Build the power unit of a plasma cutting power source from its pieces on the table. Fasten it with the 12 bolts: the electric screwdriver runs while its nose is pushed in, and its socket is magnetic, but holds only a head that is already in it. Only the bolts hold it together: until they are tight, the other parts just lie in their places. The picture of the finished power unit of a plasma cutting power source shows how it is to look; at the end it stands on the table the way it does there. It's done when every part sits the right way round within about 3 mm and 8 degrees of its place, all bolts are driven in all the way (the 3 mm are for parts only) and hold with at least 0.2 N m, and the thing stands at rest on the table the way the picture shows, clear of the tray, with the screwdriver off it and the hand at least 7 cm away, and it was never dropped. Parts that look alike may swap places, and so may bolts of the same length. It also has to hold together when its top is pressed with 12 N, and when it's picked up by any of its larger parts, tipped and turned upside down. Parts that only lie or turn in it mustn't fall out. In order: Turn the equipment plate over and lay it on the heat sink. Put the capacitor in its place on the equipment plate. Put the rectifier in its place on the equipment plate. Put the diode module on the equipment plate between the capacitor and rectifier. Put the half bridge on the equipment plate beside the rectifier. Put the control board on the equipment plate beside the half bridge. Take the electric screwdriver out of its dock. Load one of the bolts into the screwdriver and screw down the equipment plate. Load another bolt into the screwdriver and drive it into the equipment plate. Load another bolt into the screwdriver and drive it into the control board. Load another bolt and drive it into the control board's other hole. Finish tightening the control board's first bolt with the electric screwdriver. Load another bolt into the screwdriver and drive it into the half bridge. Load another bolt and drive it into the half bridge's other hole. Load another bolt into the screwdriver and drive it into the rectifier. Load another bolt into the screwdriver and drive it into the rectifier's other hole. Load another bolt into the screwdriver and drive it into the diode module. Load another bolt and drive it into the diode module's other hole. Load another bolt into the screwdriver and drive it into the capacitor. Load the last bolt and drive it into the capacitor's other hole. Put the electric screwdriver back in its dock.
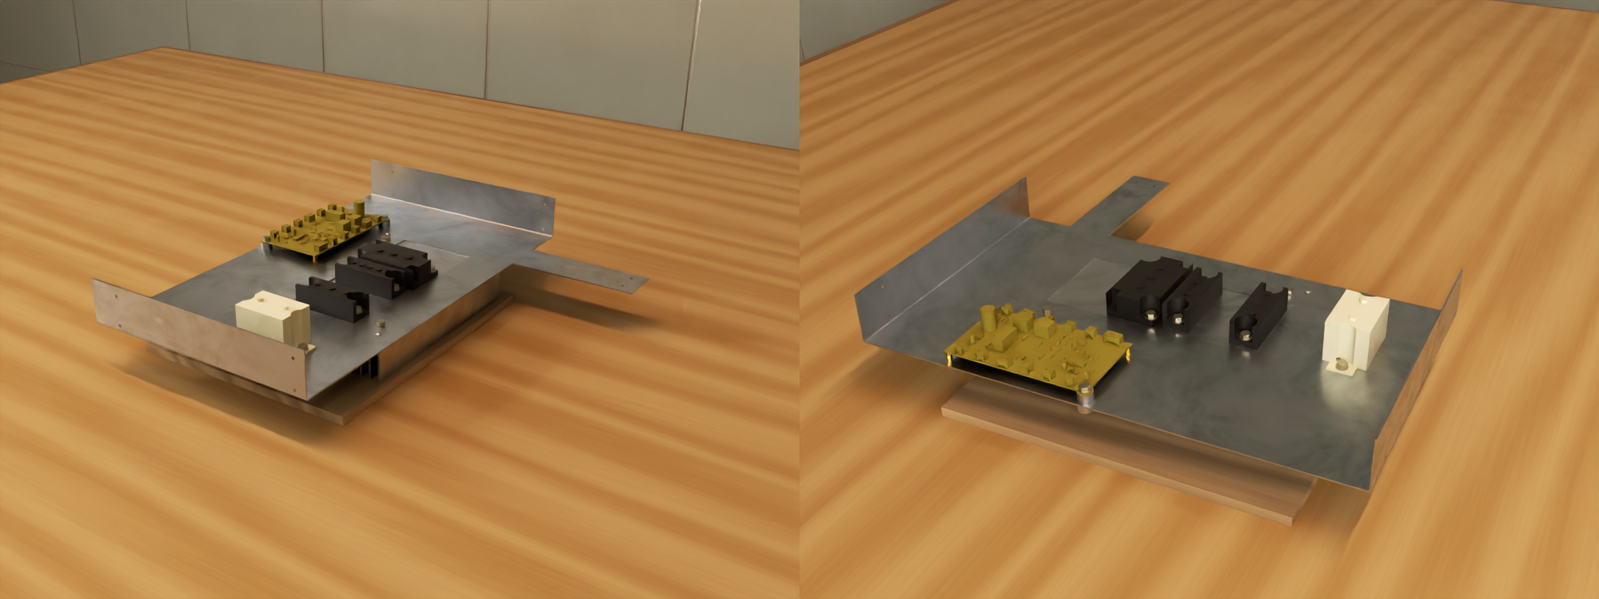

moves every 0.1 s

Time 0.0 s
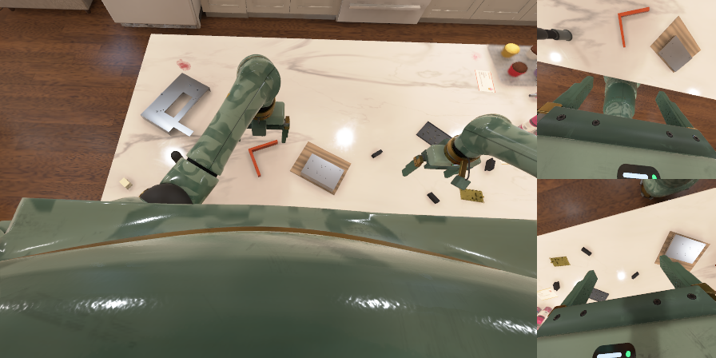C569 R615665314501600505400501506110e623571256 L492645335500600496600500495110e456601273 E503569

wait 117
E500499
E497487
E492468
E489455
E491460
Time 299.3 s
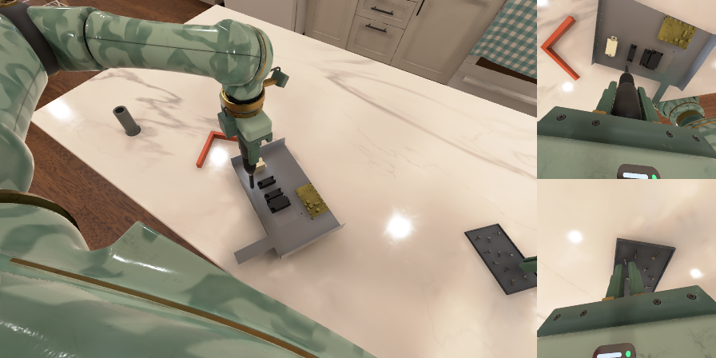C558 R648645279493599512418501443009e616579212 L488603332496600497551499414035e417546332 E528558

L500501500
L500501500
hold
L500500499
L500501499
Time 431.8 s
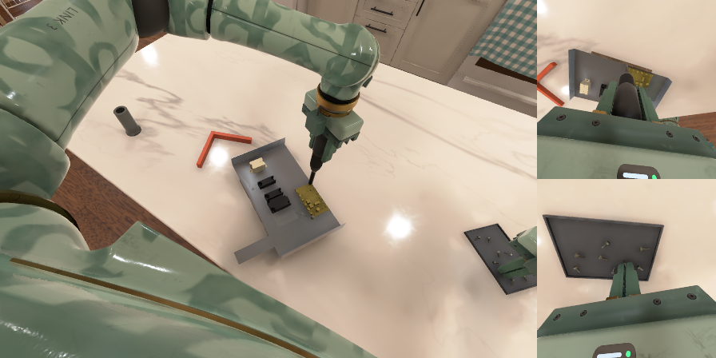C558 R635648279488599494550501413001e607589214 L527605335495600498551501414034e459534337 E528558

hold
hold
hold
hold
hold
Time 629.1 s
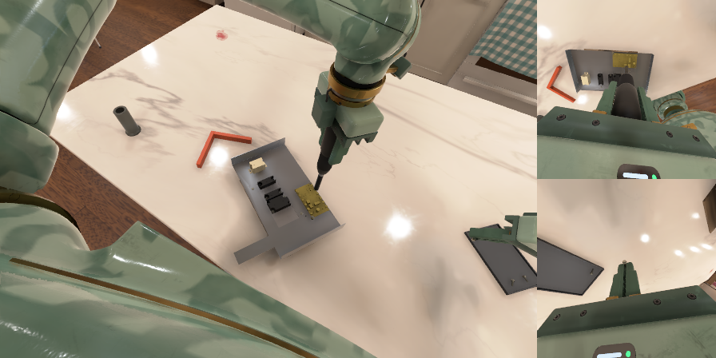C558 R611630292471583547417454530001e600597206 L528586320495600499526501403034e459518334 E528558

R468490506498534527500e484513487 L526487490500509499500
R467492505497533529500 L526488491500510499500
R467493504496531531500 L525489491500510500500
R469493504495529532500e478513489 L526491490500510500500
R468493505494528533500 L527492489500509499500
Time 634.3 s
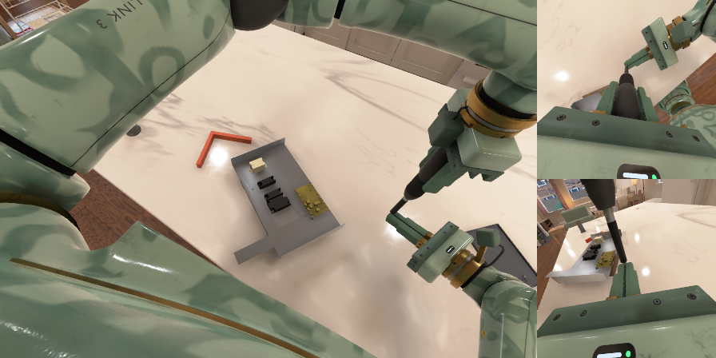C558 R563621300444529578581501558001e562613193 L565584304496600501480500402034e494523319 E528558

hold
L499500499
hold
hold
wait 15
L499499499500496500500
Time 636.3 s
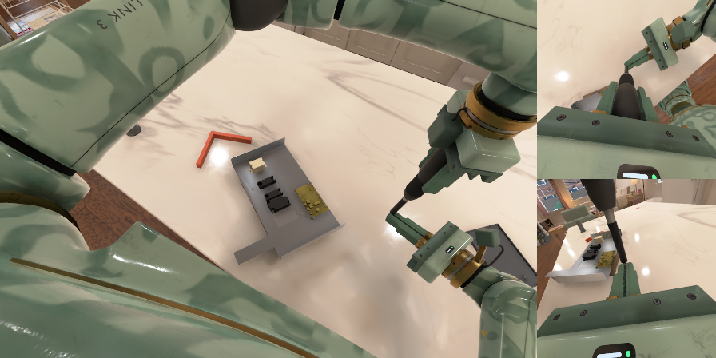C558 R563621300444529578581501558001e562613193 L565584304497600501481501402034e494523319 E528558

L499499499500487500500
L499499500499479500500
L500499500499476501500
L500499499500476501500
L499499499500477500500
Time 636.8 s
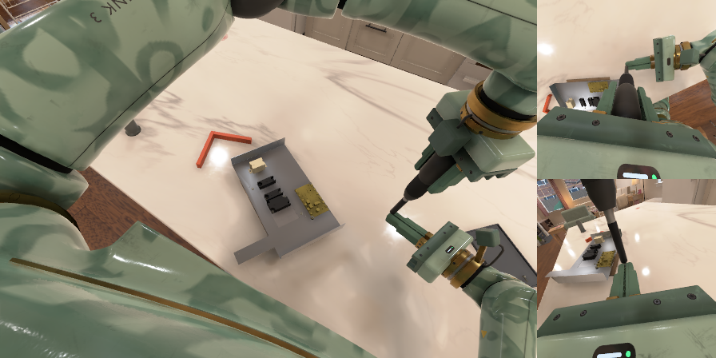C558 R563621300444529578581501558001e562613193 L564584304496600500520501402034e494520318 E528558

L499499499500476500500
L499499500500476500500
L499499499500476500500
L499499499500477500500
L499498499500476501500
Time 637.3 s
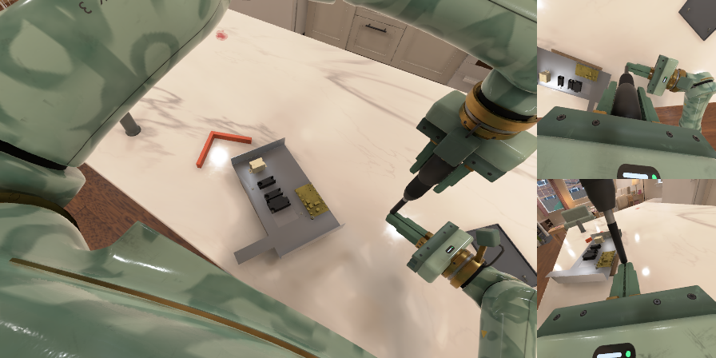C558 R563621300444529578581501558001e562613193 L562584304497600498562500421034e495515317 E528558

L499498500499476501500
L499499500500477500500
L500499499500477500500
L500499499500476500500
L500499500500476500500
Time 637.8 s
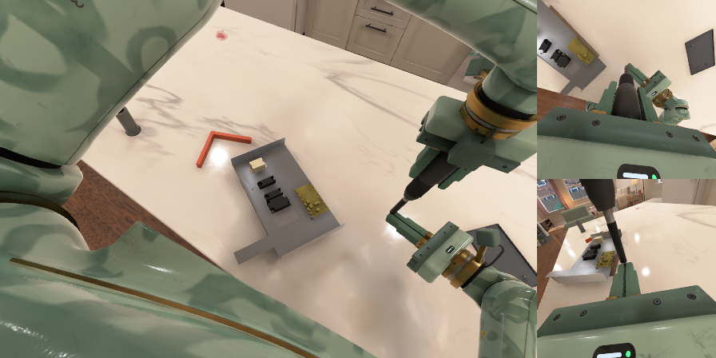C558 R563621300444529578581501558001e562613193 L562584303498600497590500457034e495511314 E528558

L500499500500481500500
L500500500500489500500
hold
hold
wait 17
L499498499
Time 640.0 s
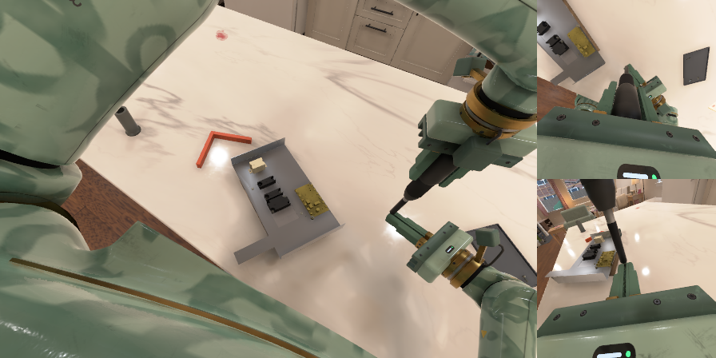C558 R563621300444529578581501558001e562613193 L561584303499600496595500470034e496510313 E528558

L499497499500503500500
L500496500500507500500
L501496501500514500500
L501496501500521500500
L501496501500526500500
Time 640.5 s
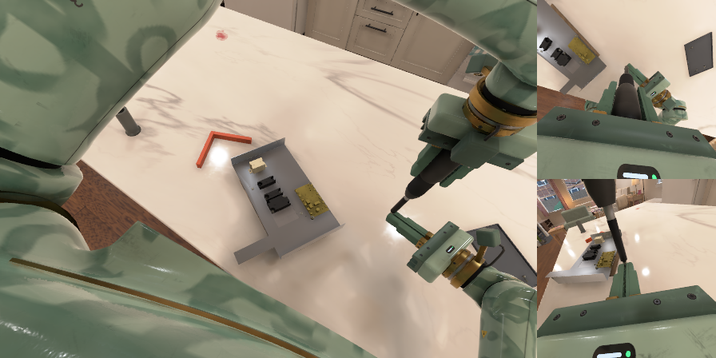C558 R563621300444529578581501558001e562613193 L562583303498600497587500451034e495511314 E528558

L501497501500529500500
L501498501500531500500
L501499500499531500500
L501499500499531500500
L500498501500531500500
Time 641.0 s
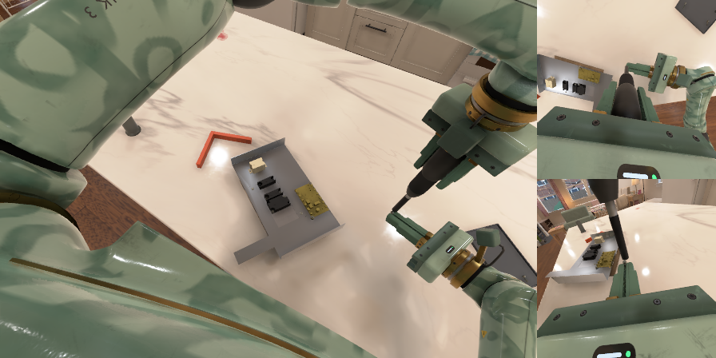C558 R563621300444529578581501558001e562613193 L564582305496600498546500411034e495518317 E528558

L500498501501530500500
L500498500500530500500
L501498501500529500500
L501497501500527500500
L501498500500520500500
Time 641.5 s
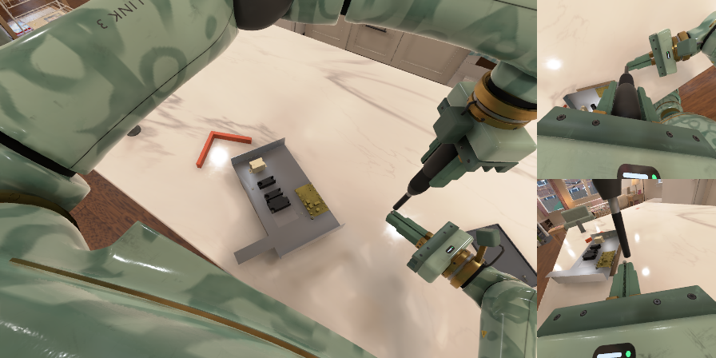C558 R563621300444529578581501558001e562613193 L566582305496600500492500400034e495523318 E528558

L500498500500512500500
L500498500500506500500
L500498500500502500500
L499499499
hold
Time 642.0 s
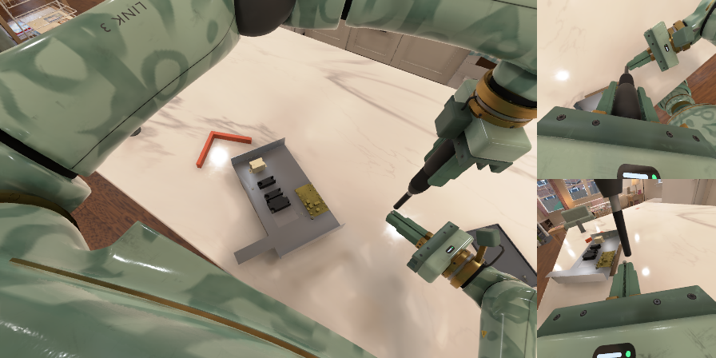C558 R563621300444529578581501558001e562613193 L567582306496600501480500402034e495524318 E528558

hold
hold
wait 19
L499499498
L498500497
L498500497
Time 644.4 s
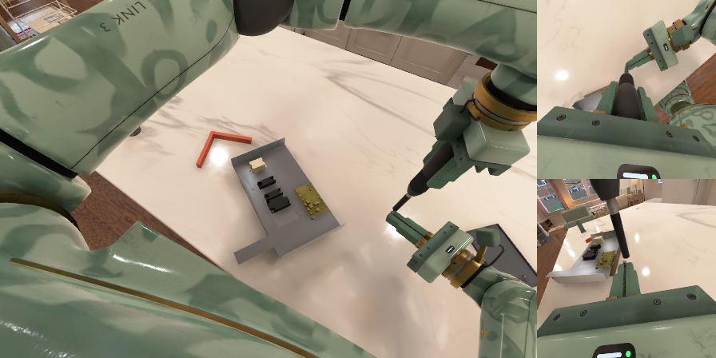C558 R563621300444529578581501558001e562613193 L566582305496600501480500402034e495524319 E528558

L497501497
L497501497
L499501498
L500501499
hold
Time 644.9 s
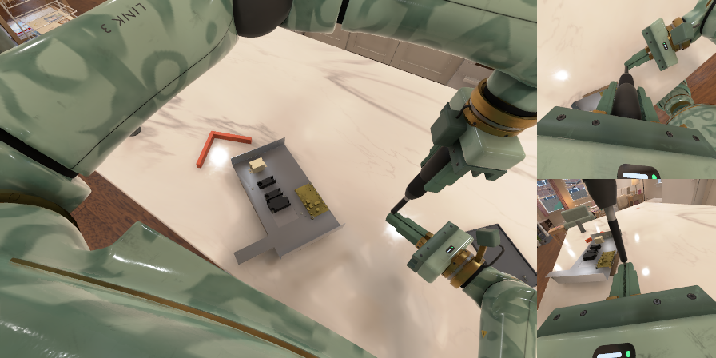C558 R563621300444529578581501558001e562613193 L565583304496600501480500402034e495525319 E528558

L499500500
L499500500
L500500499
L500500499
hold
hold
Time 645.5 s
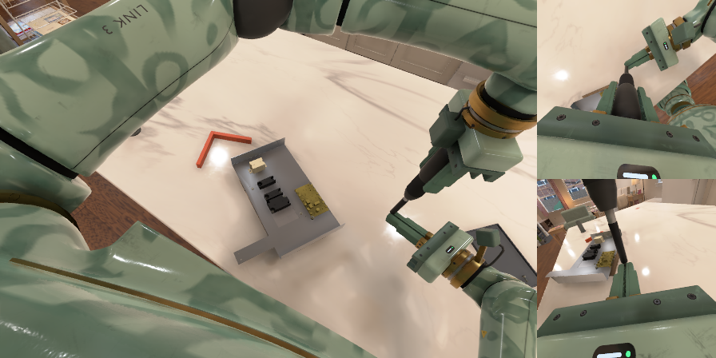C558 R563621300444529578581501558001e562613193 L565584304495600501480500402034e495525319 E528558

hold
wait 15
L499499500500495500500
L499499500500485500500
L499499500500478500500
L499499499500477500500
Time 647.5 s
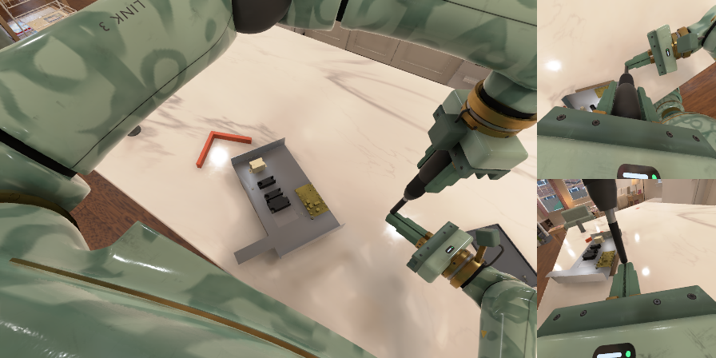C558 R563621300444529578581501558001e562613193 L565584304496600500499500400034e495523319 E528558

L500499499500476500500
L500499499500476500500
L500499500500476500500
L499499500500476500500
L499499500500476500500
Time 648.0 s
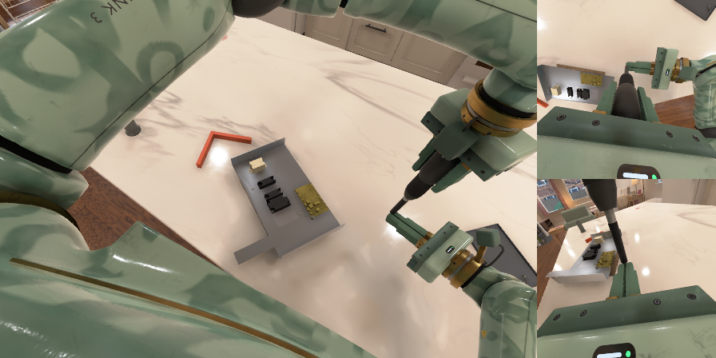C558 R563621300444529578581501558001e562613193 L563584304496600498544500410034e495519317 E528558

L499499499500477500500
L499499499501477500500
L499499499500476500500
L499498500500476500500
L500498500500476500500
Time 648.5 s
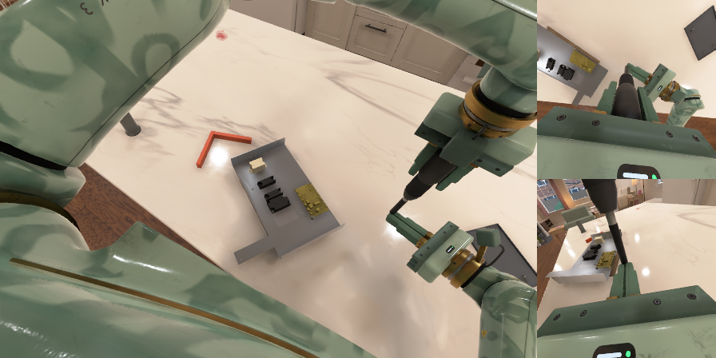C558 R563621300444529578581501558001e562613193 L562584304498600496579500439034e495515316 E528558

L500498500500476500500
L499498499500476500500
L499498499500482500500
L499499500500492500500
L499499500500498500500
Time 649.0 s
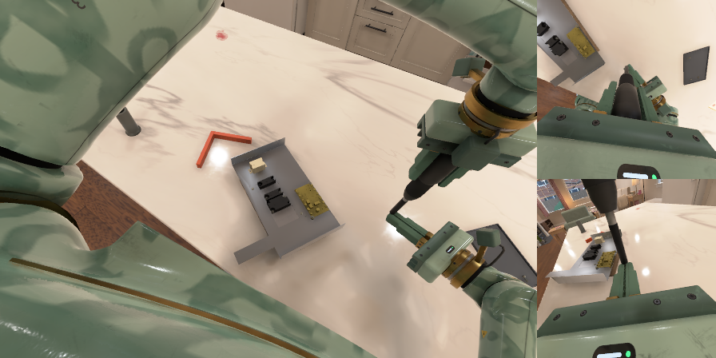C558 R563621300444529578581501558001e562613193 L561584303499600496595500469034e495512314 E528558

L499499500
hold
hold
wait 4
L500499500500500501500
hold
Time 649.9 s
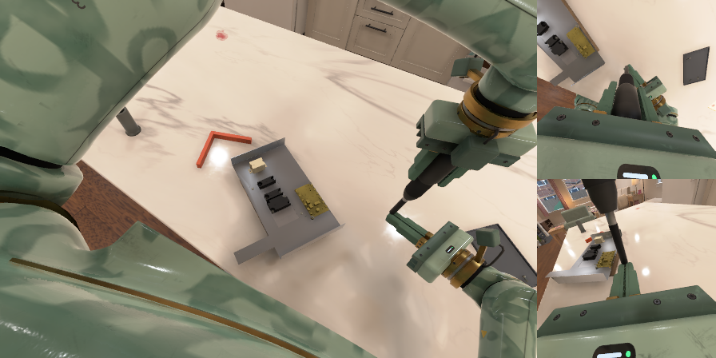C558 R563621300444529578581501558001e562613193 L561584303499600496595500470034e495512314 E528558

hold
hold
hold
hold
hold
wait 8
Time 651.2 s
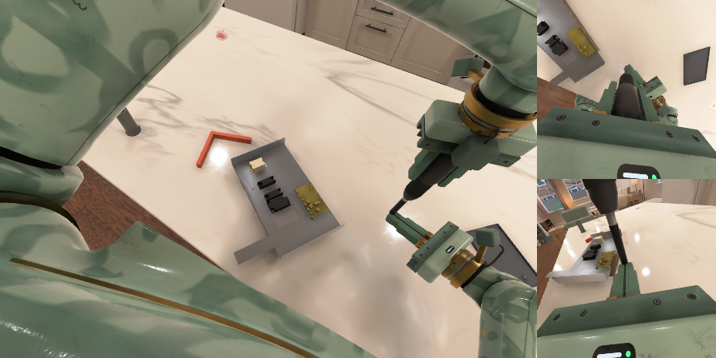C558 R563621300444529578581501558001e562613193 L561585303499600496595500470034e495512314 E528558

L499498499
hold
hold
hold
hold
hold
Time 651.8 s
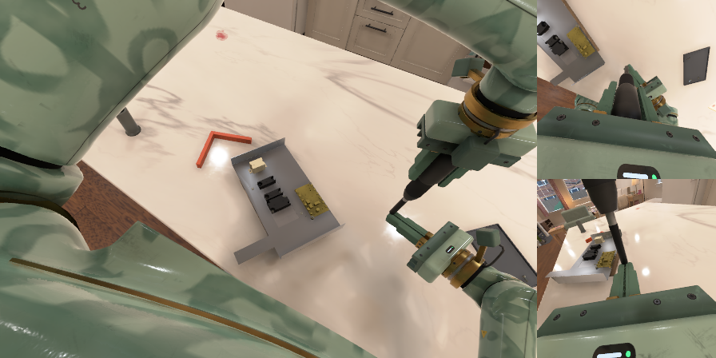C558 R563621300444529578581501558001e562613193 L561584303499600496595500470034e495512314 E528558

hold
hold
hold
hold
hold
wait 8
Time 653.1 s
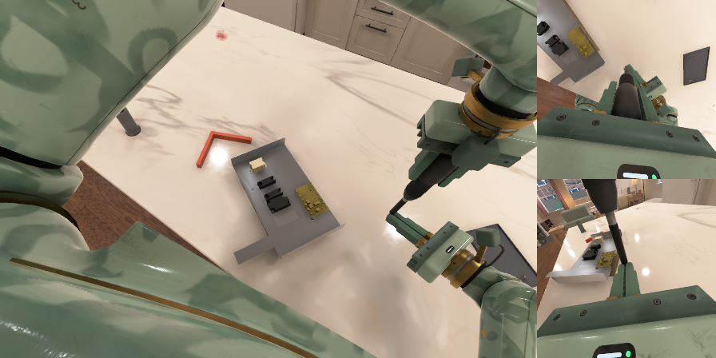C558 R563621300444529578581501558001e562613193 L561584303499600496595500470034e495512314 E528558

hold
hold
R500500499500500500515
R500500499500500500509
hold
hold
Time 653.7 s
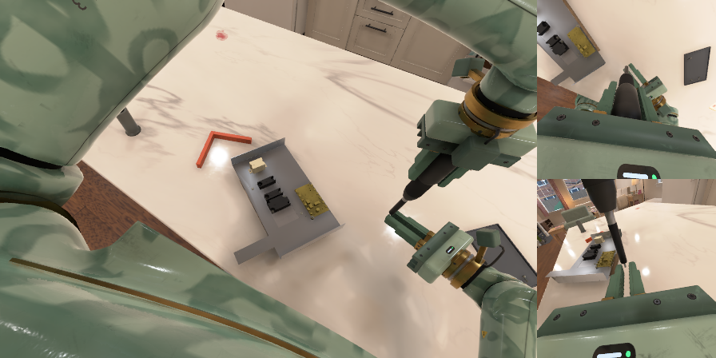C558 R563621300444529578581501558010e562613193 L561584303498600496595500470034e495512314 E528558

hold
L500496500
L498492501
R500499499 L494487503500502500500
R502498496500500499500 L485486507500505500500
R505498493501498496500 L475488512500509500500
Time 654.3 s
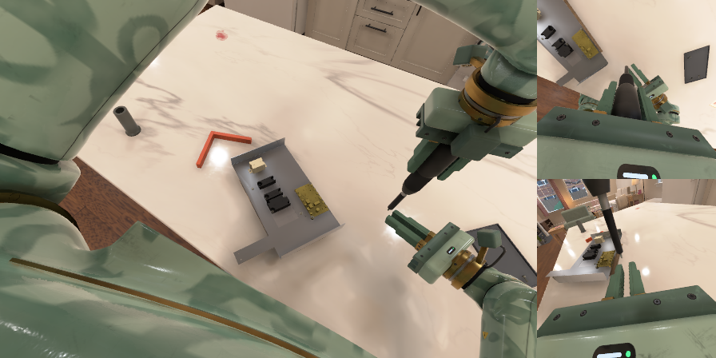C558 R564621299444529578581501558010e563613192 L558580305498600496594500466034e492509316 E528558

R508498491504495490500 L465492517500512500500
R513498490507491481500 L458495521500514500500
R516500490510487473500e520496500 L455499524500515500500
R518501491513483466500 L454502524500515501500e456501519
R519502491514480463500e525493505 L454505523500515501500
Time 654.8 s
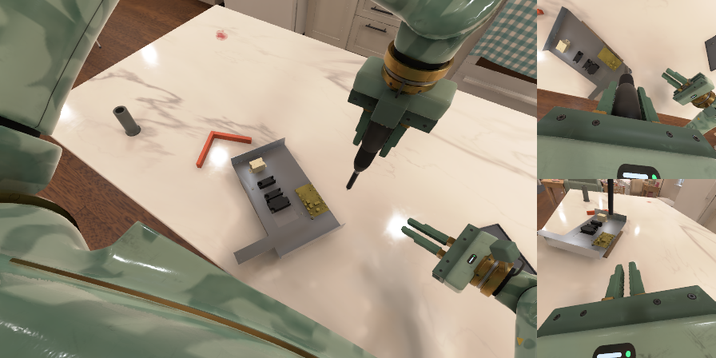C558 R571621293444541572560461569010e572610191 L537578317498600497582500443034e470507328 E528558

R520502491515477463500 L454507523500516501500
R521502491515475465500 L454509523500516501500
R520503491514474467500e524492509 L455514523500515501500
R521503492515471467500 L456517524500515501500
R520503492515469469500 L458519523500515501500
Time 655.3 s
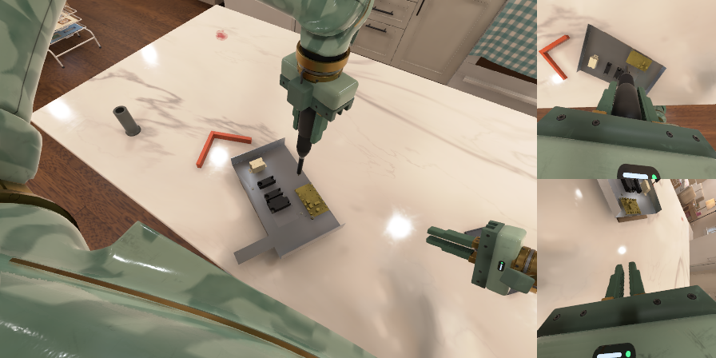C558 R583624288446560559485424563010e586606195 L513586331496600498562500422034e445515335 E528558

R520503492514468471503e519490511 L465521519500512501500
R521504491514467472500 L474523513500508501500
R520504491514465474496 L485522507501505501500
R520504490514463475500e515490512 L494519502
R521504490513462477500 L499514499500501500500
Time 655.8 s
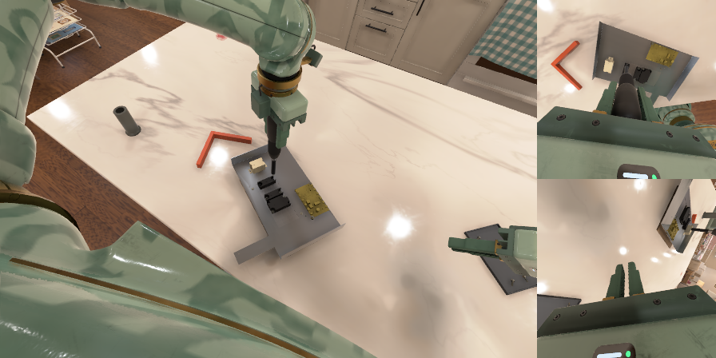C558 R596627284448574542422439511008e595600201 L502598337495600499551502414034e435525336 E528558

R521505490512461479500 L500508499
R521505490512460481500e510492514 L500503499
R521505490511459483500 L500500499
R520506490510458485500
R521507490509457487500
